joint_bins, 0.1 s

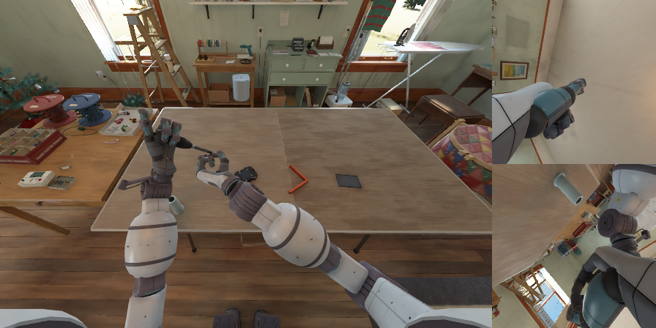R joints 33 22 -52 128 -9 -39 -74, 585 126 1053, 99 12 12, -8 96 -28, 0, tips 25 50 133, 28 66 134, 9 55 82. L joints 13 6 8 117 148 -55 2, 494 185 1219, -29 -65 71, -91 -4 -41, 0, tips 87 -116 98, 31 -57 101, 7 -52 93. Torso joints 521. Base. Head 0 50. Camera 162 0 1491, 64 0 -77, 0 -100 0

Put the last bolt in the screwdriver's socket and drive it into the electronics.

128 126 127 128 125 122 126 0 128 128 128 128 128 128 128 129 127 128 128 128 128 128 128 128 0 128 128 128 128 128 128 128 128 128 128 128 128 128 128 128
